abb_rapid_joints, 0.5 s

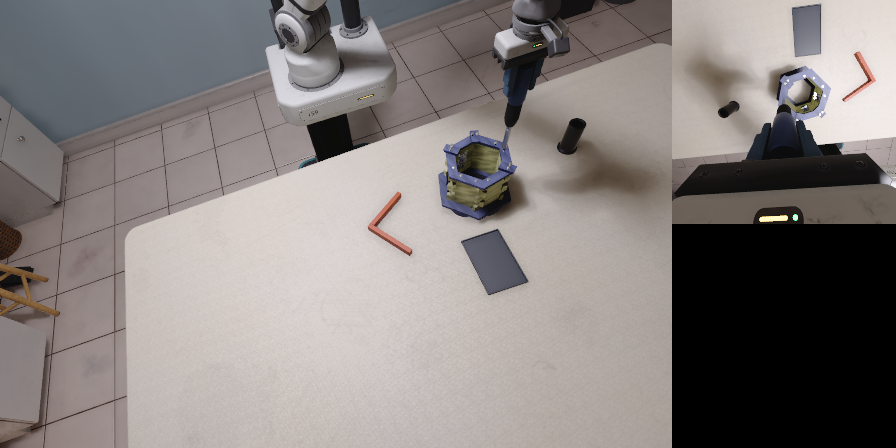R joints -39 26 87 0 66 38, 498 359 332, 2 1 -100, 2 -100 -1, 34. Torso joints 515. Base. Camera 1062 -42 937, -53 -2 -85, 23 96 -17
MoveAbsJ [-39.3,26.0,87.4,-0.2,65.8,38.4], vmax, fine, tool0;
g_MoveTo 34.1;
Set_torso [514.8];
Set_base [0.0,0.0,0.0];

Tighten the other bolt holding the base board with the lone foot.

MoveAbsJ [-40.2,25.7,88.1,-1.0,64.9,40.1], vmax, fine, tool0;
g_MoveTo 19.7;
Set_base [-0.1,0.0,0.0];
